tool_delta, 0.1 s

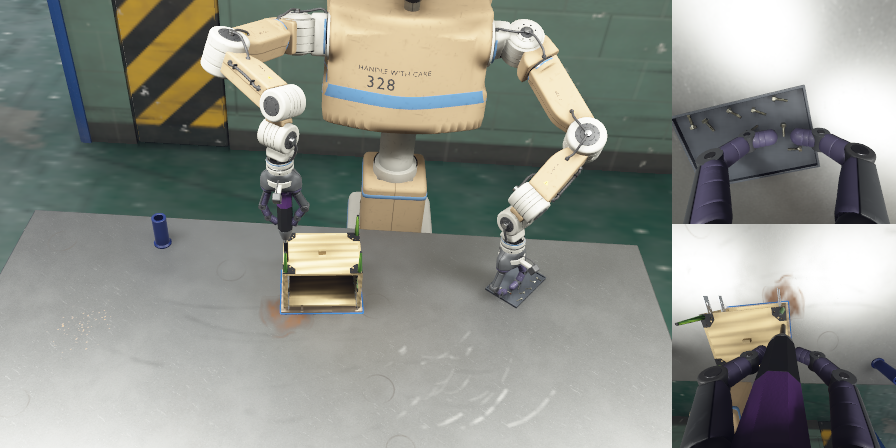R -89 1140 1295, 3 100 -1, -99 3 10, 26, tips 0 -26 146, 0 17 146. L 490 1413 1338, 9 99 -11, -80 1 -60, 13, tips 0 15 130, 0 -14 130. Base. Camera 1416, 2 66 75, 100 -3 0

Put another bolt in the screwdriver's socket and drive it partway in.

R500500502500500500485t500528488i500463478 L500499501499500500499t500499500i500501500 B500500500
